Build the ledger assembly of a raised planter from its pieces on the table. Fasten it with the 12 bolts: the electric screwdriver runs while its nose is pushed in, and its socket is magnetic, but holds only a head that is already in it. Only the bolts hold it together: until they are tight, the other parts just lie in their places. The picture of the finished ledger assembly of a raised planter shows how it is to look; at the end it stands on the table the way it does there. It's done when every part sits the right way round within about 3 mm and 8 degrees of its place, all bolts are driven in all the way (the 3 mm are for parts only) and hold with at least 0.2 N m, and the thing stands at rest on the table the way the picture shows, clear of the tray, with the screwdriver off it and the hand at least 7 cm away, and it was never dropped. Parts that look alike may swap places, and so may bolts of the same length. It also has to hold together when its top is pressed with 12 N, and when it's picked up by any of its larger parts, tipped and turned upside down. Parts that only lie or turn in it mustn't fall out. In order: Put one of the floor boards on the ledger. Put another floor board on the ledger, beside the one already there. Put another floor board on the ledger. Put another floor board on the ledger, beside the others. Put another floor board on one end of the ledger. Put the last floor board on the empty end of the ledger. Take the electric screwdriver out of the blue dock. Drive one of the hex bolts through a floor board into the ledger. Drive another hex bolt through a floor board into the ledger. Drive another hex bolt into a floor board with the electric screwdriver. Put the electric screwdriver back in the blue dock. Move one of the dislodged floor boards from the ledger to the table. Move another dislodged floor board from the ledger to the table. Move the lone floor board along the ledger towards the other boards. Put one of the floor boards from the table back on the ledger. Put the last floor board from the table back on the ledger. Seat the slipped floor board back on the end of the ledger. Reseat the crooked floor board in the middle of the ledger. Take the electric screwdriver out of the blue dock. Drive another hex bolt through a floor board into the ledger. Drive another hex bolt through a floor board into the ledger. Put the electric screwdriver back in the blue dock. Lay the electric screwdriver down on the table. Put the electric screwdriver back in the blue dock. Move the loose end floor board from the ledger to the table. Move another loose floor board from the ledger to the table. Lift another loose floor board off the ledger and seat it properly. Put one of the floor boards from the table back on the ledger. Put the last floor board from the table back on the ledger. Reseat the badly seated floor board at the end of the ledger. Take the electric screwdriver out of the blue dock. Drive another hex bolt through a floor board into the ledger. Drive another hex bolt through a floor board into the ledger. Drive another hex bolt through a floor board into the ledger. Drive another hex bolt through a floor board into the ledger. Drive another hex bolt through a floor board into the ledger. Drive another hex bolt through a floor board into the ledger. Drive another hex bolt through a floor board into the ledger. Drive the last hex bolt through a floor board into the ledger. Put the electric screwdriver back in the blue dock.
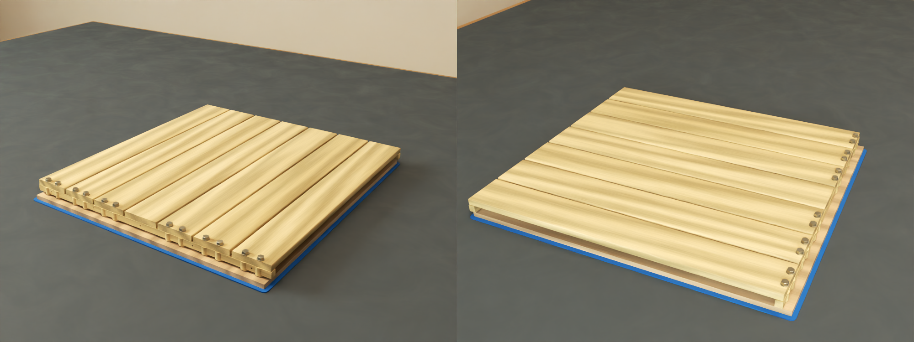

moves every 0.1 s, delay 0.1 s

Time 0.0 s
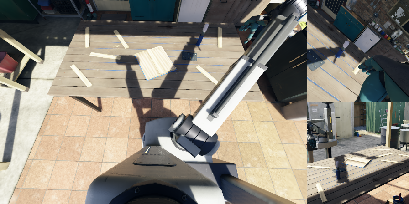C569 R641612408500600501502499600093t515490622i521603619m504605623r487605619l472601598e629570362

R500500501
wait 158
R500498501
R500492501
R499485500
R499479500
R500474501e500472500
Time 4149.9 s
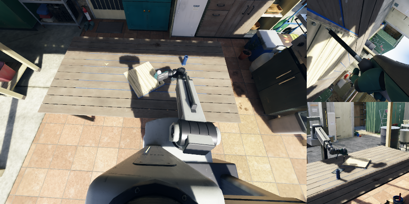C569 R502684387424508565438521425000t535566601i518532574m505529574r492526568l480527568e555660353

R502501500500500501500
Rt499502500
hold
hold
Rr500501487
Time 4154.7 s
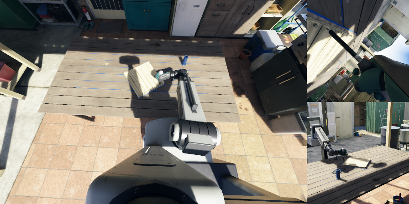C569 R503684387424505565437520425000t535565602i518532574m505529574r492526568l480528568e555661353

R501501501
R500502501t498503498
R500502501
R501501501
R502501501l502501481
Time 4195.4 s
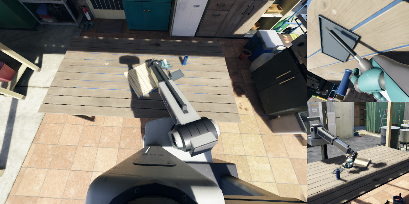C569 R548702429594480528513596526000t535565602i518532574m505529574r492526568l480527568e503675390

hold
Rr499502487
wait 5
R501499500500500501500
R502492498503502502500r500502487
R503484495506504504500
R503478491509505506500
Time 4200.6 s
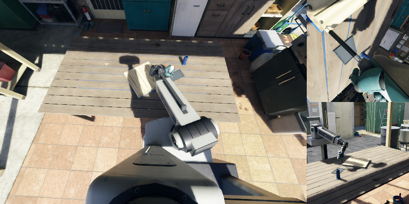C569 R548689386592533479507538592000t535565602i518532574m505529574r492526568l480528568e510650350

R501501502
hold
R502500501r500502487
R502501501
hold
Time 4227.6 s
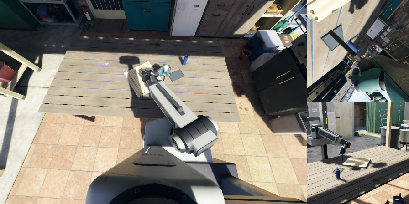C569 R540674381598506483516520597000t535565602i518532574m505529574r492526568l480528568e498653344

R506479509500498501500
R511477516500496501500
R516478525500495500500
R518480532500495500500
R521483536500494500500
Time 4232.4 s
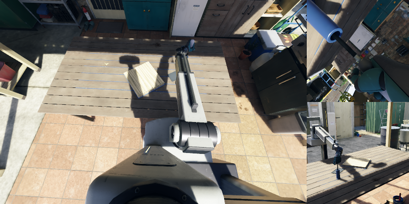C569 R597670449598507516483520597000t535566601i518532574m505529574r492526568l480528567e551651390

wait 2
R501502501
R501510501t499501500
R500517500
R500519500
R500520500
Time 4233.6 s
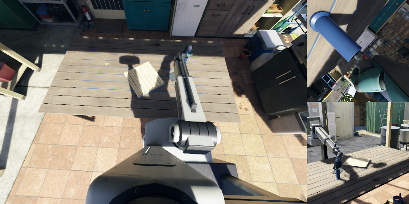C569 R597686448598506516483520597000t535565602i518532574m505529574r492526568l480528567e551666391

Rr499501486
hold
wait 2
R501501500
R501503501
R501503501
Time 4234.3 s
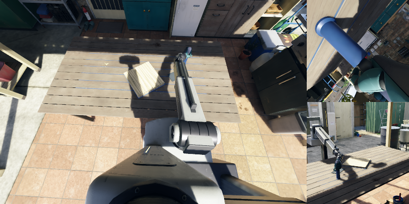C569 R597689449598507516483520597000t535565602i518532574m505529574r491526568l480528567e551667391

R500503501r500501486
R500503500
R500503500
R500503500
R500503500
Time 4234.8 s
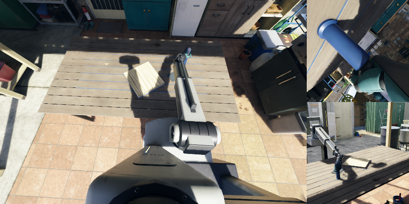C569 R597690449598506516483520597000t535565602i518532574m505529574r491526568l480528567e551668391

R501504500
R501500500500500500500
Rl502501479
hold
Rr500501487
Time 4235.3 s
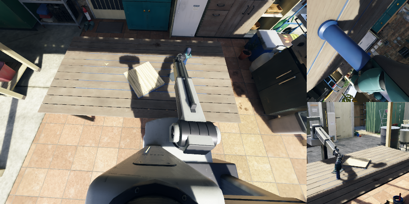C569 R597690449598507516483520597000t535565602i518532574m505529574r492526568l480527567e551669391

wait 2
Rt499500500i501500500r501500500l502501499
Rt499494505i501501512m500501504r500500501
Rt496479515i503517535m500508522r499503516l501501504
Rt490451521i503546546m499535544r497522541l498511521
Rt483439516i505565534m499566543r495554549l493538534
Rt485449507i501555512m499559527r497572533l490560527
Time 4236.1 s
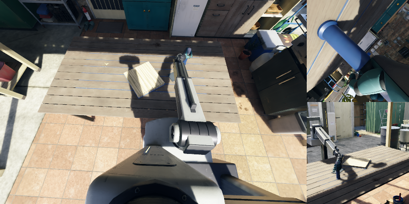C569 R597690449598507516483519597004t530534621i522558616m505547608r490535599l480533583e551669392

Rt489467499i499529499m499543507r499552512l494560508
Rt494485497m500519499r500527499l499535496
Ri499503499m500510498r500513497l502513495
R500500500500499500500i500503499m500504499l501507496
R495500499i500504499m500502500l500505498
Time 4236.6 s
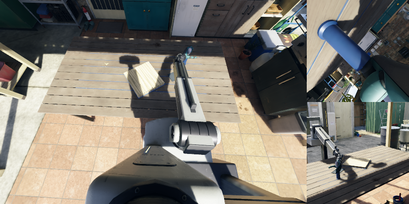C569 R597690449598507516483520597093t515491622i521600620m504604623r488603621l472596601e551668391

R490500499l500502499
R487500499i500501500r500501499l500501500
R486501498l500501499
R480502497
R473502495
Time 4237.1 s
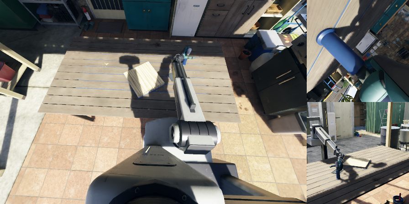C569 R590691448598507517482519596093t515490622i521604619m504605623r487606619l472601599e545669390

R470500495
R470498496
R469498497
R470498497
R481499498
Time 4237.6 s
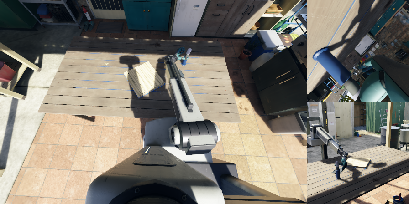C569 R573690445598507517482519596093t515490622i521603619m504605623r487606619l472602598e530668387

R494500499
hold
hold
hold
hold
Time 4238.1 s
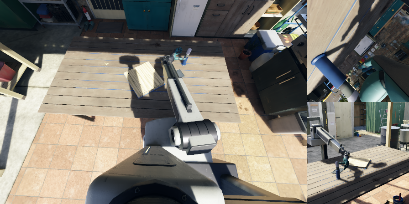C569 R570690444598507517482520596093t515490622i521603619m504605623r487606619l472602598e529668387

hold
hold
hold
hold
hold
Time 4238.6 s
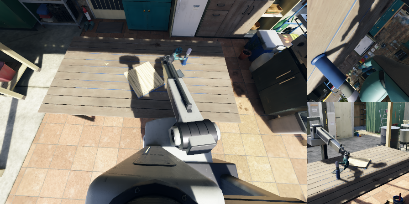C569 R570690444598507517482520596093t515490622i521603619m504605623r487606619l472602598e529668387

done
